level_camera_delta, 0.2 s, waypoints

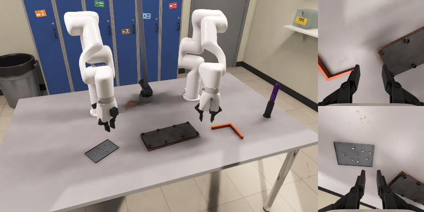R -234 685 890, 1 100 0, 59 0 81, 26. L 278 699 996, -5 99 -16, -100 -4 5, 50. Camera 816, 1 54 84, 100 -2 0

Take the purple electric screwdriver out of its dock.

R500500500500500500500 L547482520503490501500
